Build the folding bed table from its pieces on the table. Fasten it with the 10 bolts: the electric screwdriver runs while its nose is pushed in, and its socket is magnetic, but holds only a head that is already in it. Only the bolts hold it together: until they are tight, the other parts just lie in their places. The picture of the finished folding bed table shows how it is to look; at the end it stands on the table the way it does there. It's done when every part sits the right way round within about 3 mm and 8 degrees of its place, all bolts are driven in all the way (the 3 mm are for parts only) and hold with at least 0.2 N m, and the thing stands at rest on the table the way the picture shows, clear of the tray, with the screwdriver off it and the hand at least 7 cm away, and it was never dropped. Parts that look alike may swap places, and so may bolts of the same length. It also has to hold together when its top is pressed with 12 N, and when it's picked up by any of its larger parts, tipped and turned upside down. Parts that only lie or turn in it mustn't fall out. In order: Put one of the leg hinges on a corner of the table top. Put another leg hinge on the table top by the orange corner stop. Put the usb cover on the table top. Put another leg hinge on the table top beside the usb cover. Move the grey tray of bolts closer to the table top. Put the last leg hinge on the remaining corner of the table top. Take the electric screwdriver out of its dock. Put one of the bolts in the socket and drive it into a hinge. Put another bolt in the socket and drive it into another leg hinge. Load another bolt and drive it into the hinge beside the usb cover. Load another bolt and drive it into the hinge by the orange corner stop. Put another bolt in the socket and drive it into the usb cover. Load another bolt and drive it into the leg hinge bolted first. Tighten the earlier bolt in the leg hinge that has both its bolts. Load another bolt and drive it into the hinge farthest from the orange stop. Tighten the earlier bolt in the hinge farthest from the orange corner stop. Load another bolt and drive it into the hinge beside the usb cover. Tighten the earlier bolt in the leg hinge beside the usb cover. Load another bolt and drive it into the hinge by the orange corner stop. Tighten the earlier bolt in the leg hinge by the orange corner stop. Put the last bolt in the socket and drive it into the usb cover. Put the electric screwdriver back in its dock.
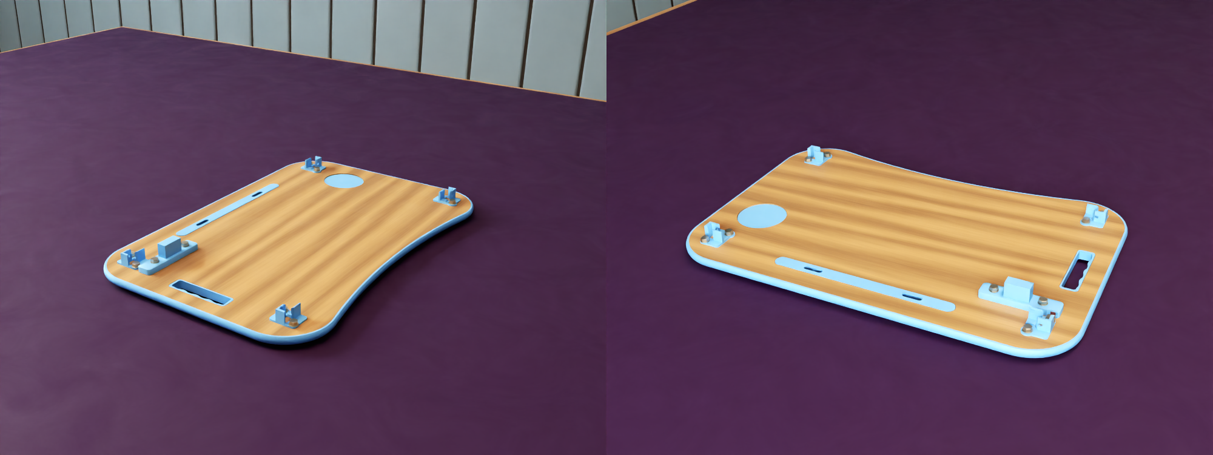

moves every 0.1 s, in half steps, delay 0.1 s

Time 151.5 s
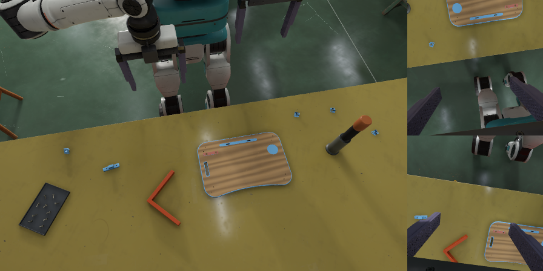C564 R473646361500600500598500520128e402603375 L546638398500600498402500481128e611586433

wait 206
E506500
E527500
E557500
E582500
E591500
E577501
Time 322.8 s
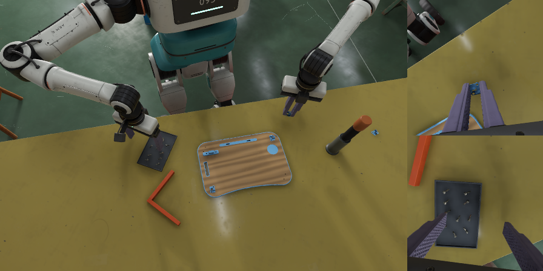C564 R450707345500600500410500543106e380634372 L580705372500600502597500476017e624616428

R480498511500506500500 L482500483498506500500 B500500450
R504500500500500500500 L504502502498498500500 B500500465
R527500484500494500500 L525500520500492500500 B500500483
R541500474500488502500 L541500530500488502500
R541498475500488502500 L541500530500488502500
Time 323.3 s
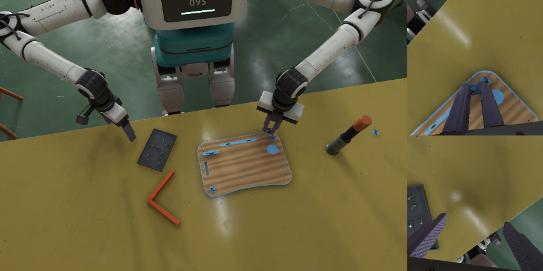C564 R431707354501600499419501559106e366633394 L563704357501600501591499458017e616616405

R529498483500492500500 L527500521500492500500
R514500493 L512500510
R506500496500498500500 L504500504
L502500502
R500500500
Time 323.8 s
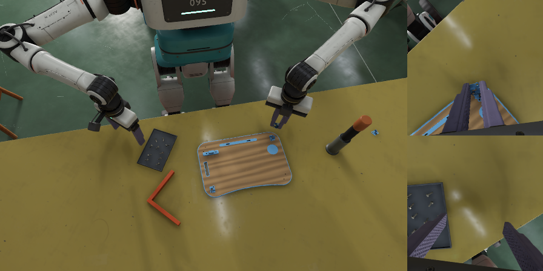C564 R437707350500600500415500553106e371635386 L570705362501600501593500464017e621617413

hold
hold
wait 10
L494500498500498500500
L484500495500496500500
L464500489500494500500
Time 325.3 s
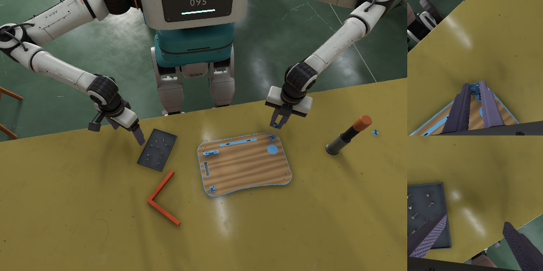C564 R437707350500600500415500553106e371635386 L569705362501600501594500465017e621617412

L445500482500490500500
L427500477500484500500
L413500473500480500500
L407500470500480500500e437494433
L407500470498480502500
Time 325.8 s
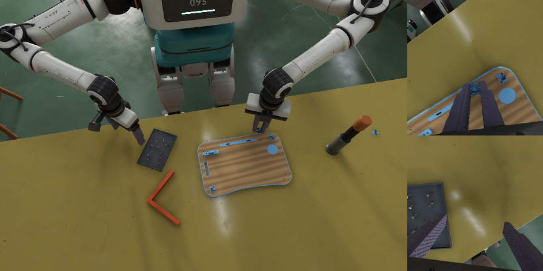C564 R437707350500600500415500553106e371635386 L550705356501600502598500478017e611616399

L409500470498480502500
L407500470500480502500
L405502472500480502500
L405500472498480500500
L409500470498480500500
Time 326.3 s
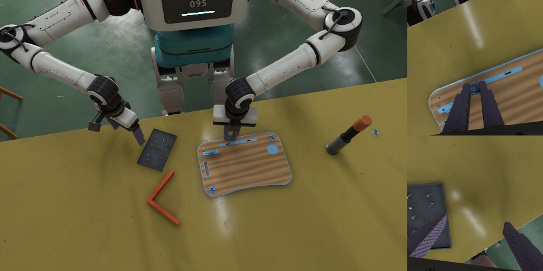C564 R437707350500600499415500553106e371636386 L524705348500600502600500497017e591617383

L415504473500480502500
L431510477500484502500
L447516482498488500500
L468524489e464508491
L486528495498498502500
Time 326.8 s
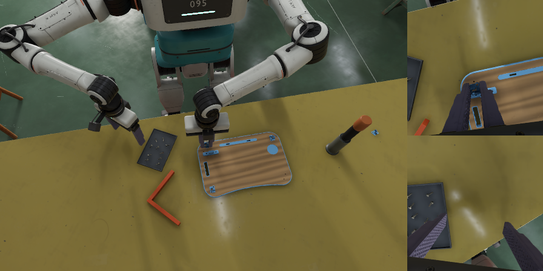C564 R437707350500600500415500553106e371636386 L505708342500600502599500512017e571620375

L498524498
L500518500
hold
L500502500
hold
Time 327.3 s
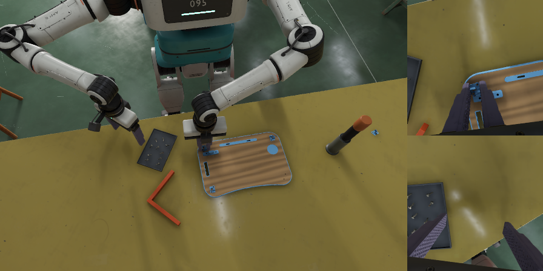C564 R437707350500600500415500553106e371636386 L504712342499600502599501513017e569623374

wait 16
L502502500
L502506498500498500500
L502508498500496500500
L500506500
L500506500
L500506500
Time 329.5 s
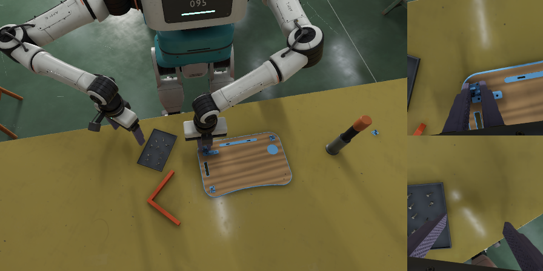C564 R437707350500600500415500553106e371636386 L505714341499600502599501514017e569623374

hold
L500502500
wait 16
L500502500500500500514
L500502500500500500510
hold
hold
hold
hold
hold
hold
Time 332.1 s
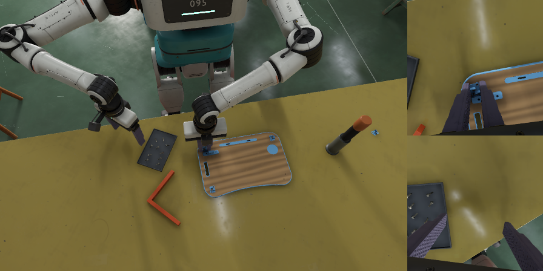C564 R437707350500600500415500553106e371636386 L505714341499600502599500515023e569624374

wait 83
L500496500
L502488500
L504474500500502500500
L510466504500504500503
L528468513500508500500
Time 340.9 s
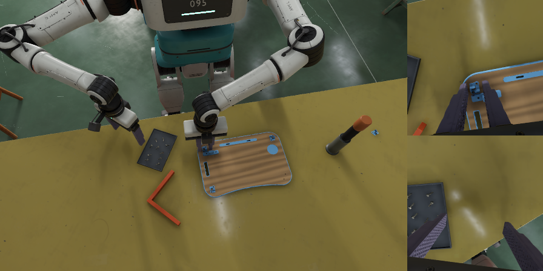C564 R437707350500600500415500553106e371636386 L505711341499600502599500514027e569622375

L545474522500514500500
L567484529500520500500
L581494537502524500500
L588498541502526500500
L590498542502526500500
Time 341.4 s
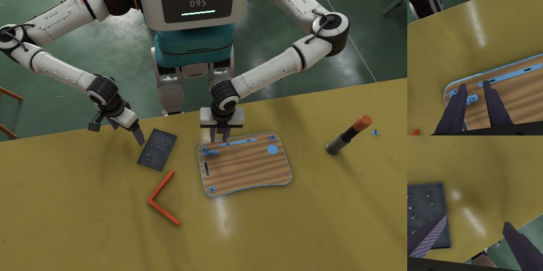C564 R437707350500600500415500553106e371636386 L519706348499600501600501499030e585617380

L590498544502526498500
L590498544500526498500e574490555
L590498544500528498500
L590498544502528500500
L590498544502526500500
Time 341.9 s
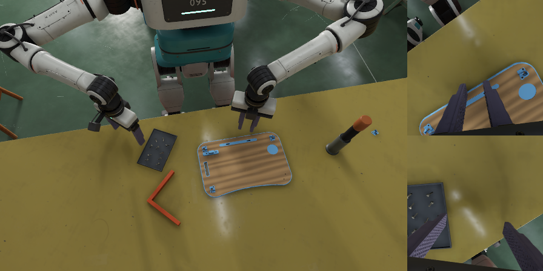C564 R437707350500600500415500553106e371635386 L544705360500600501596500474030e607615395

L590496542502526498500
L590498542502526498500
L588500541502526498500e549504590
L588500543500526500500
L588498543500526500500
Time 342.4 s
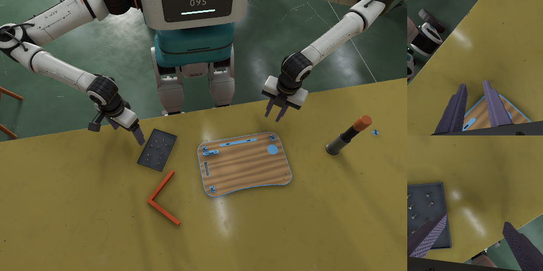C564 R437707350500600500415501553106e371636386 L569704372500600501587500450030e624617419

L591498540500526498500e528516593
L593500536502526498500
L595500528502526498500
L595502524502524498500
L595498520500524498500
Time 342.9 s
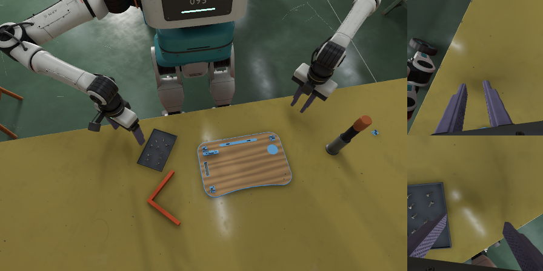C564 R437707350500600500415500553106e371635386 L595704382501600501572500431030e631622445

L595500518500524498500
L595500516500524498500
L595500516500522498500
L594500512500522498500e497516526
L594500506500520498500
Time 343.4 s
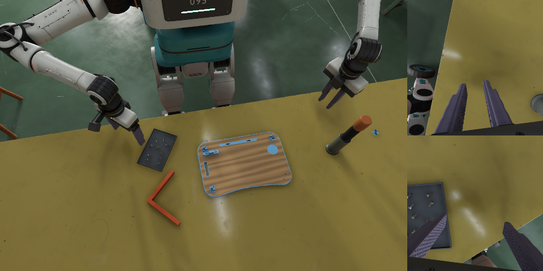C564 R437707350500600500415500553106e371635386 L621704387501600501555500417030e631627460

L590500490500514498500
L585502471500510498500
L578502451e504476438
L576502441500502498500
L575502435e497476412
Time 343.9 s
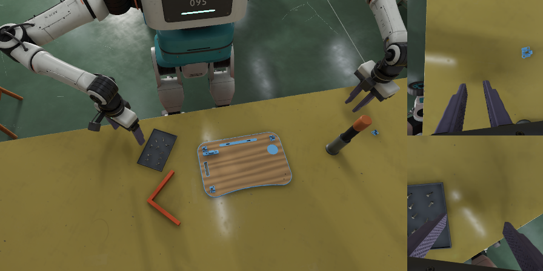C564 R437707350500600500415500553106e371635386 L645704382501600501544500410030e632626454

Re500506500 L573504435
L566508439e486492409
Re500504500 L554516450
L539522466e482506437
L523528481
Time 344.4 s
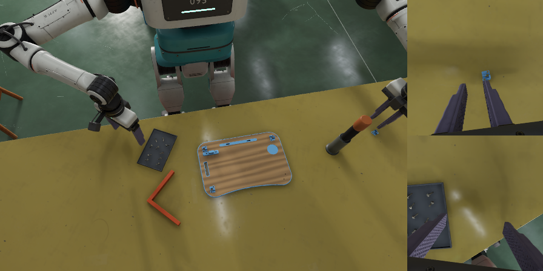C564 R437707350500600499415500553106e371635386 L664706366501600501544500410030e629623430

L513520486
L504516496
L500508498
hold
hold
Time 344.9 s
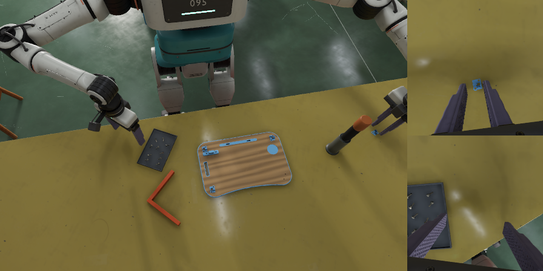C564 R437707350500600499415500553106e371636386 L667711363502600501544500410030e627625424

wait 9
L500502500
hold
L500500500
hold
hold
hold
